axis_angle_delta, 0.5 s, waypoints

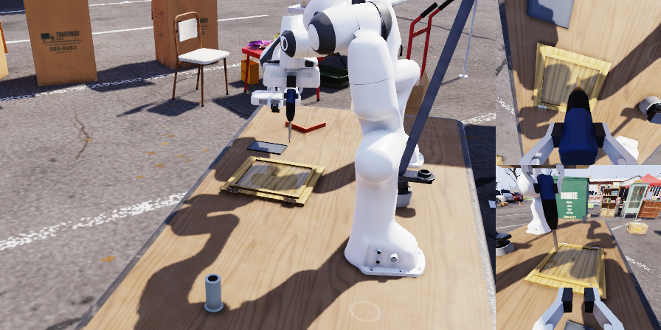R 503 -299 195, -15 98 -14, 99 16 0, 13. L 402 -123 304, 1 -1 -100, -98 -18 0, 32. Camera 34 1705 901, 25 -87 -43, -96 -28 0

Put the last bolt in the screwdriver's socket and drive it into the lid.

right position: -0.2 -3.3 0.4; rotation: 0.55 0.39 0.74 0.3
left position: -7.6 -1.7 -6.8; rotation: 0.32 0.28 -0.90 0.2; gripper: 0.0
